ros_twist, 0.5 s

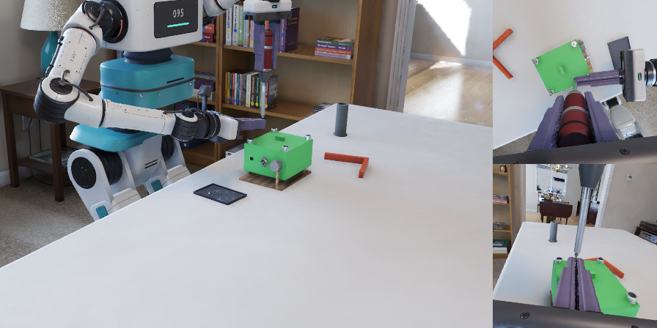R 434 -20 150, 29 95 -15, 96 -29 0, 2. L 440 -11 308, 0 0 -100, -29 -96 0, 34. Camera 1226 -1449 615, -47 81 -34, 86 51 3

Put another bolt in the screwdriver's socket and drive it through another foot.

right_twist: {linear: {x: 0.000, y: 0.000, z: 0.000}, angular: {x: 0.00, y: 0.00, z: 0.00}}
right_gripper: {position: 0.000}
left_twist: {linear: {x: 0.001, y: -0.002, z: -0.009}, angular: {x: 0.00, y: 0.00, z: 0.00}}
left_gripper: {position: 0.000}
